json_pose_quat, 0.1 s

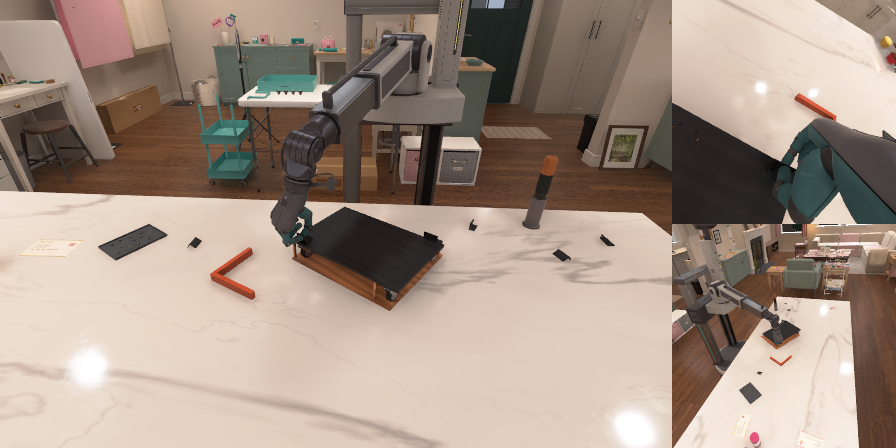R 693 -260 70, -34 24 -91, 64 -65 -41, 0, tips 17 39 103, 20 52 103, 7 34 81, -8 30 73, -17 31 65. Base. Camera 1442 -110 573, -85 -8 -52, -8 100 -1
{"arm": {"position": [0.693, -0.260, 0.070], "rotation": [0.182, -0.900, -0.379, 0.113], "gripper": 0.000, "thumb": [0.017, 0.039, 0.103], "index": [0.020, 0.052, 0.103], "middle": [0.007, 0.034, 0.081], "ring": [-0.008, 0.030, 0.073], "little": [-0.017, 0.031, 0.065]}, "base": [0.000, 0.000, 0.000]}

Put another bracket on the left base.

{"arm": {"position": [0.692, -0.260, 0.069], "rotation": [0.181, -0.901, -0.379, 0.113], "thumb": [0.017, 0.040, 0.103], "index": [0.020, 0.051, 0.102], "ring": [-0.008, 0.030, 0.072], "little": [-0.017, 0.031, 0.066]}}
